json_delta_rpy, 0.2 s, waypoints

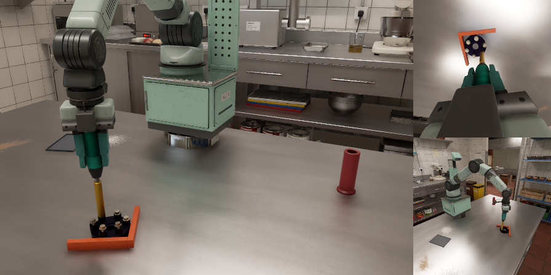R 564 71 167, -1 0 -100, 56 -83 0, 33. Camera 1083 568 480, -84 -40 -36, -42 91 0

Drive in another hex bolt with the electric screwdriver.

{"arm": {"position": {"x": 0.9, "y": 0.4, "z": 7.0}, "rotation": {"roll": -0.1, "pitch": -0.1, "yaw": -0.1}, "grip": 0.00}}
